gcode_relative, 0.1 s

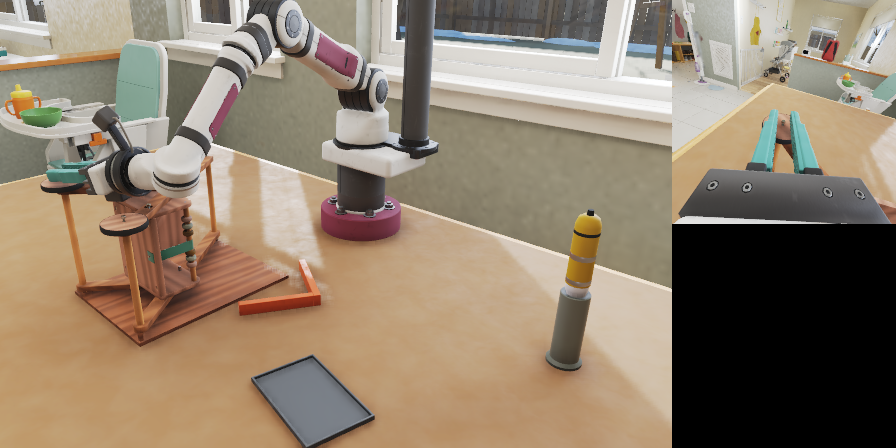R 541 -137 979, 25 -96 -16, -96 -27 10, 17. Camera 865 758 1261, -66 -64 -40, -69 72 0

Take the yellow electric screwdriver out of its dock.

G91 G1 X0.1 Y1.4 Z5.1
